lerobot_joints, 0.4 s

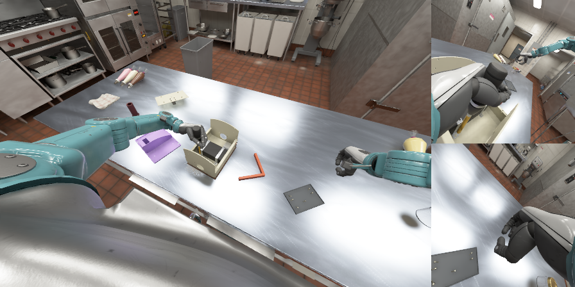R joints 116 42 -146 107 40 -37 98, 519 -262 204, 0 0 -100, 100 0 0, 2, tips 18 34 106, 18 60 108, 6 43 74. L joints 50 42 -73 42 -20 86 136, 420 238 179, -59 -77 -24, -78 62 -6, 0, tips 15 -44 122, 21 -48 125, 5 -41 121. Torso joints 384. Base. Head 25 53. Camera 111 32 673, 55 26 -80, 43 -91 0
{"right_j1.pos": 115.8, "right_j2.pos": 41.7, "right_j3.pos": -146.1, "right_j4.pos": 107.3, "right_j5.pos": 40.3, "right_j6.pos": -36.8, "right_j7.pos": 98.3, "right_grip.pos": 2, "right_thumb_x.pos": 17.8, "right_thumb_y.pos": 34.3, "right_thumb_z.pos": 106.4, "right_index_x.pos": 18.3, "right_index_y.pos": 60.1, "right_index_z.pos": 107.9, "right_middle_x.pos": 5.8, "right_middle_y.pos": 43.3, "right_middle_z.pos": 74.0, "left_j1.pos": 50.1, "left_j2.pos": 42.0, "left_j3.pos": -73.2, "left_j4.pos": 42.4, "left_j5.pos": -20.2, "left_j6.pos": 86.3, "left_j7.pos": 136.1, "left_grip.pos": 0, "left_thumb_x.pos": 14.8, "left_thumb_y.pos": -44.3, "left_thumb_z.pos": 122.2, "left_index_x.pos": 21.3, "left_index_y.pos": -47.6, "left_index_z.pos": 124.7, "left_middle_x.pos": 4.8, "left_middle_y.pos": -41.0, "left_middle_z.pos": 121.2, "t1.pos": 384.3, "forward.pos": 0.0, "left.pos": 0.0, "turn_left.pos": 0.0, "pan.pos": 25.2, "tilt.pos": 52.8}

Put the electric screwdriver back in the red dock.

{"right_j1.pos": 115.8, "right_j2.pos": 41.7, "right_j3.pos": -146.1, "right_j4.pos": 107.4, "right_j5.pos": 40.3, "right_j6.pos": -36.8, "right_j7.pos": 98.3, "right_grip.pos": 2, "right_thumb_x.pos": 18.0, "right_thumb_y.pos": 34.4, "right_thumb_z.pos": 106.7, "right_index_x.pos": 18.2, "right_index_y.pos": 60.0, "right_index_z.pos": 107.8, "right_middle_x.pos": 5.7, "right_middle_y.pos": 43.4, "right_middle_z.pos": 74.2, "left_j1.pos": 51.1, "left_j2.pos": 48.2, "left_j3.pos": -72.6, "left_j4.pos": 53.8, "left_j5.pos": -19.9, "left_j6.pos": 81.6, "left_j7.pos": 140.3, "left_grip.pos": 0, "left_thumb_x.pos": 27.9, "left_thumb_y.pos": -74.3, "left_thumb_z.pos": 105.3, "left_index_x.pos": 17.3, "left_index_y.pos": -12.8, "left_index_z.pos": 100.8, "left_middle_x.pos": 4.9, "left_middle_y.pos": -34.7, "left_middle_z.pos": 116.7, "t1.pos": 384.4, "forward.pos": 0.0, "left.pos": 0.0, "turn_left.pos": 0.0, "pan.pos": 25.1, "tilt.pos": 52.8}
